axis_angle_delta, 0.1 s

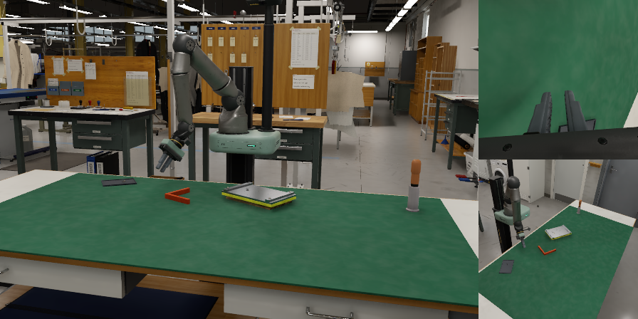R 404 -235 85, 58 -33 -75, 60 -45 66, 16. Base. Camera 2299 567 532, -95 -23 -20, -23 97 1

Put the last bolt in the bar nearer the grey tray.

position: -0.3 -1.6 0.0; rotation: 0.38 -0.50 -0.78 9.0; gripper: 2.0
base: 0.0 0.0 0.0
